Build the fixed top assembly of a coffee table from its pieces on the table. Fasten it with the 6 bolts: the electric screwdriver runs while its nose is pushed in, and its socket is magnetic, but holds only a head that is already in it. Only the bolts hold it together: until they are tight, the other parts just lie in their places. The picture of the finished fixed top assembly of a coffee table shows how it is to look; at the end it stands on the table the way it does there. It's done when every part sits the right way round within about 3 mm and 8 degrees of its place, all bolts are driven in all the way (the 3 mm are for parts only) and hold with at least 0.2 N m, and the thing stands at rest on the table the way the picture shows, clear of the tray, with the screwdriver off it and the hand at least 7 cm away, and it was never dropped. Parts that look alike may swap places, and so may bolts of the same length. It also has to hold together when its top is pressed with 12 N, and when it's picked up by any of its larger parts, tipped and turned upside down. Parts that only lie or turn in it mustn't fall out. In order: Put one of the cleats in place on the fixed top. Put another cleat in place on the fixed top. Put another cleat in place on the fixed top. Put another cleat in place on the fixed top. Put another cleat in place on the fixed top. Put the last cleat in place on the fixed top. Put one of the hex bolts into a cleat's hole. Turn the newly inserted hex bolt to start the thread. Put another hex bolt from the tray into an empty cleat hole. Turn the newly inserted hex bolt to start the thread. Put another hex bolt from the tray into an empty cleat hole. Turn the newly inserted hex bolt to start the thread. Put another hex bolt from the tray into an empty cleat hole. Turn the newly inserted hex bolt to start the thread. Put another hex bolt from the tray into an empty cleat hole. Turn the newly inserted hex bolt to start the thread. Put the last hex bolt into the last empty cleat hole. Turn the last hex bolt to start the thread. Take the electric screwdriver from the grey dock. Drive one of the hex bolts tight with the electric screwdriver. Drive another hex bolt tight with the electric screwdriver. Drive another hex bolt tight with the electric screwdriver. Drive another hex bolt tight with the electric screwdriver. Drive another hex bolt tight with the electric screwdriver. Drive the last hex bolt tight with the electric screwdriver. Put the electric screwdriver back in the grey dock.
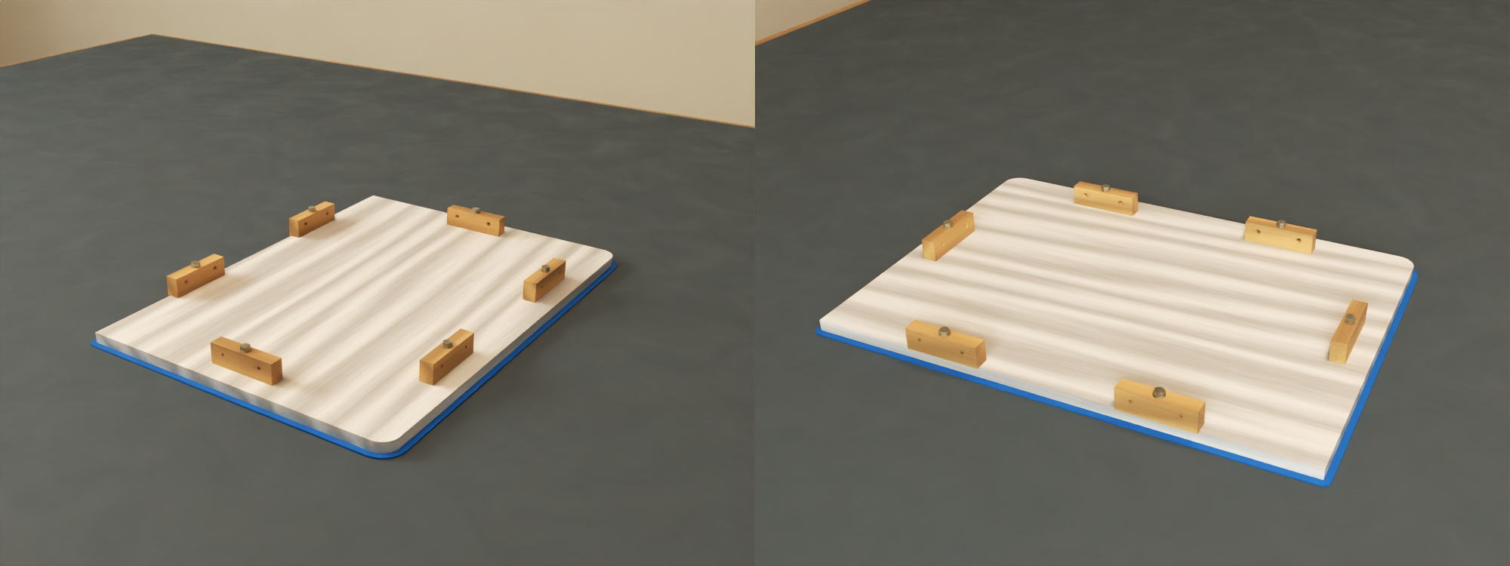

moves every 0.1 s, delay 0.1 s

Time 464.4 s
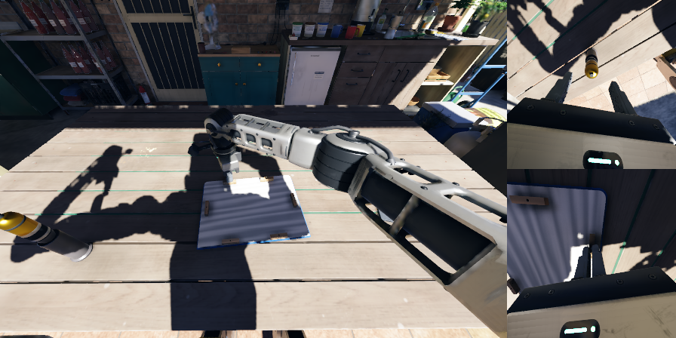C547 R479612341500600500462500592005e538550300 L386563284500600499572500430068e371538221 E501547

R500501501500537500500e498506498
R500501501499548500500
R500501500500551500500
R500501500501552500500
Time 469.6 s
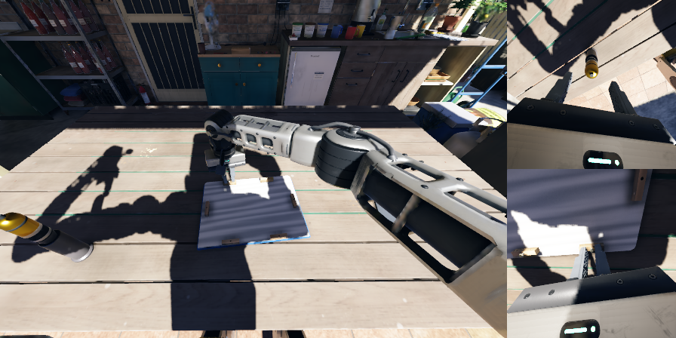C547 R479613341500600500415500447014e538548301 L386563284500600499572500430068e371538221 E501547

R500500500500480500500
R500500500500493500500
hold
hold
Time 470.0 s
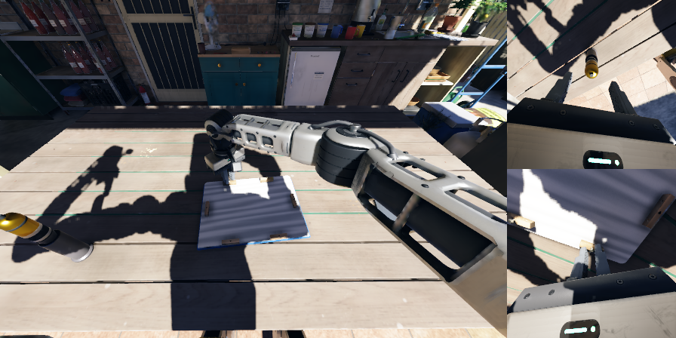C547 R479613341500600500426500433014e538547301 L386563284500600500572500430068e371538221 E501547

hold
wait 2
R500500500500500500486
hold
hold
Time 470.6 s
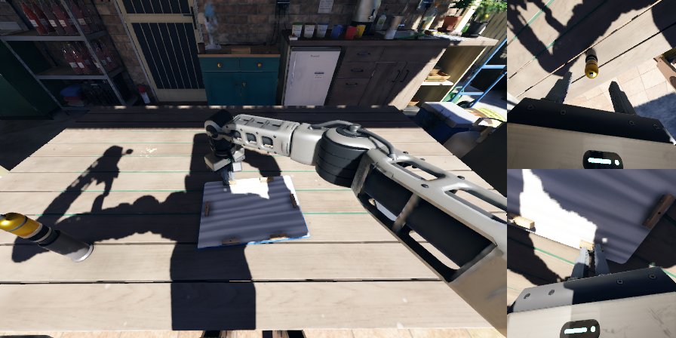C547 R479613341500600500426500433005e538547301 L386563284500600500572500430068e371538221 E501547

hold
R500500500500504500500
R500500500500523500500e499505499
R500501500500543500500
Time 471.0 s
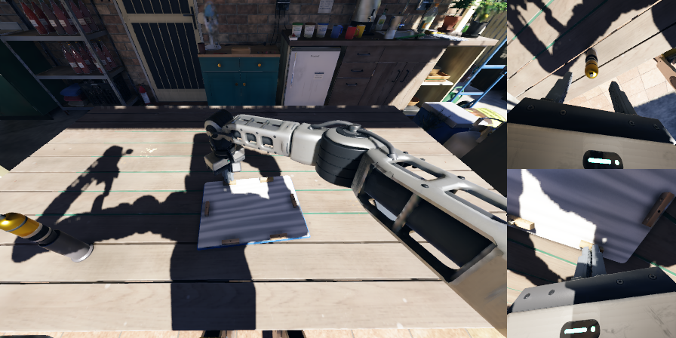C547 R479613341500600500412500453005e538548301 L386563284500600499572500430068e371538221 E501547

R500501500500552500500
R500501500500554500500
R500501500500555500500
R500501500500555500500
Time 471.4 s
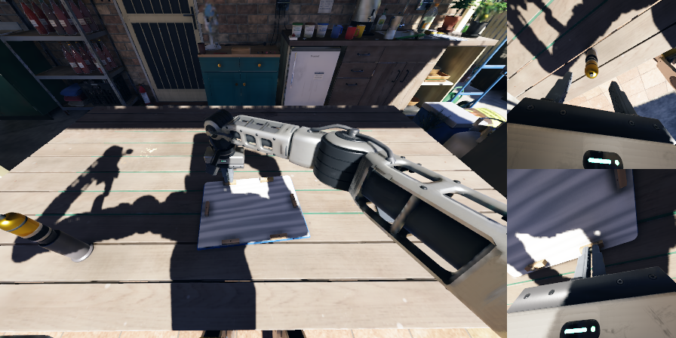C547 R479613341500600500405500532005e538549300 L386563284500600500572500430068e371538221 E501547

R500501500500554500500
R500501500500554500500
R500501500500554500500
R500501500500554500500
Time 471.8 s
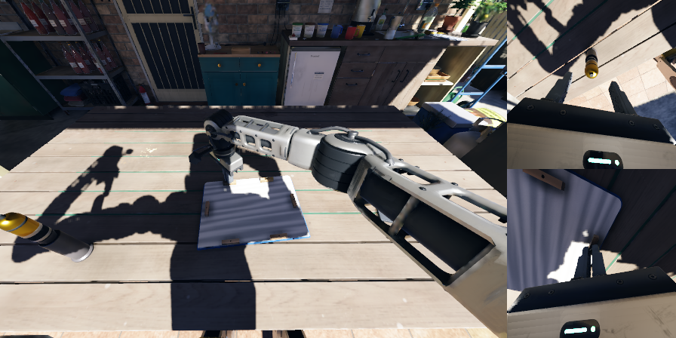C547 R479613341500600500459500591005e537550300 L386563284500600500572500430068e371538221 E501547

R500501500500555500500
R500501500500555500500e501508499
R500501500500554500500
R500501500500554500500
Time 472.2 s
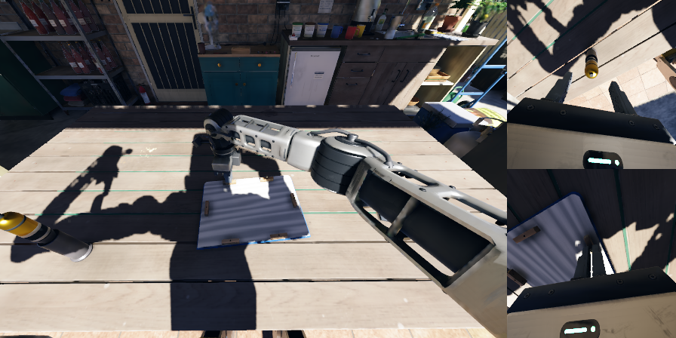C547 R479612341500600500539500592005e537551300 L386562284500600499572500430068e371538221 E501547

R501501500501555500500
R501501500501555500500
R501501500500554500500
R501501500499554500500
